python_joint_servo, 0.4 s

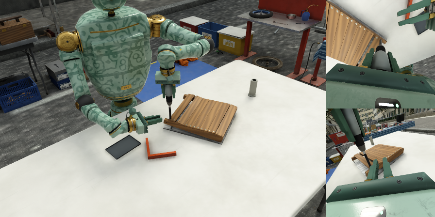R joints 36 2 -19 72 117 -88 126, 519 47 142, -1 99 -11, 100 1 0, 14. L joints 86 34 -75 108 127 -127 87, 457 131 211, -1 1 -100, -50 -87 0, 36. Torso joints 303. Base. Camera 1468 -292 893, -77 30 -57, 40 92 -6
right.servo_j([0.632, 0.030, -0.332, 1.248, 2.037, -1.534, 2.192])
right.gripper.move(0.014)
left.servo_j([1.497, 0.587, -1.302, 1.888, 2.222, -2.211, 1.525])
left.gripper.move(0.036)
torso.move(0.303)
base.move(0.000, 0.000, 0.000)

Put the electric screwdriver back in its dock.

right.servo_j([0.632, 0.030, -0.331, 1.247, 2.037, -1.534, 2.191])
left.servo_j([1.500, 0.595, -1.295, 1.894, 2.226, -2.209, 1.521])
left.gripper.move(0.026)
